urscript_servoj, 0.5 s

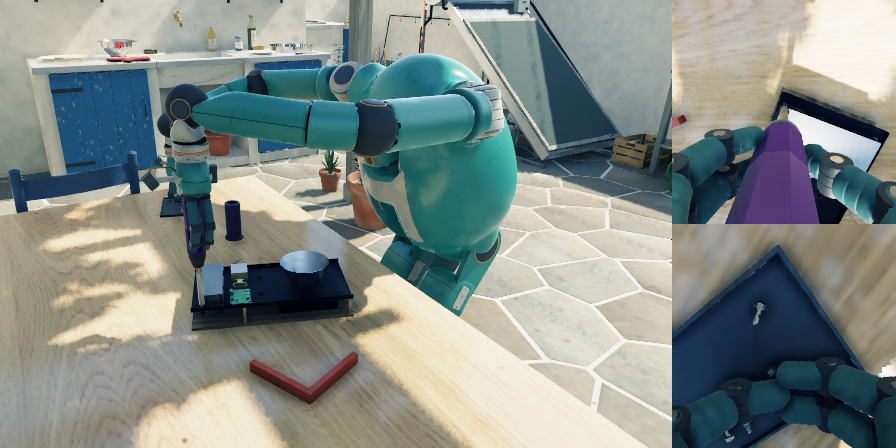R joints 65 81 -58 76 92 -77 153, 492 -499 8, -8 0 -100, -79 -61 6, 0, tips 0 -6 128, 12 4 130, -12 4 129. L joints 108 42 -68 56 -94 95 -55, 650 159 184, 4 2 -100, -4 -100 -2, 22, tips 0 19 145, 12 -21 146, -12 -19 146. Torso joints 422. Base. Camera 892 1031 590, -48 -78 -39, -86 52 1
servoj([1.1414, 1.4189, -1.0073, 1.3257, 1.5972, -1.3479, 2.6616]) # right
rq_move(255) # right
set_thumb([0.000, -0.006, 0.128]) # right
set_index([0.012, 0.004, 0.130]) # right
set_middle([-0.012, 0.004, 0.129]) # right
servoj([1.8800, 0.7304, -1.1818, 0.9719, -1.6328, 1.6639, -0.9683]) # left
rq_move(210) # left
set_thumb([0.000, 0.019, 0.145]) # left
set_index([0.012, -0.021, 0.146]) # left
set_middle([-0.012, -0.019, 0.146]) # left
set_torso([0.422])
set_base([0.000, 0.000, 0.0000])

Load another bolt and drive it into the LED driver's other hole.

servoj([1.1473, 1.4267, -1.0025, 1.3349, 1.6009, -1.3593, 2.6657]) # right
rq_move(254) # right
set_thumb([0.000, -0.004, 0.128]) # right
set_index([0.012, 0.003, 0.129]) # right
set_middle([-0.012, 0.003, 0.129]) # right
servoj([1.8811, 0.7316, -1.1812, 0.9741, -1.6326, 1.6652, -0.9670]) # left
rq_move(241) # left
set_thumb([0.000, 0.004, 0.139]) # left
set_index([0.012, -0.006, 0.141]) # left
set_middle([-0.012, -0.008, 0.143]) # left
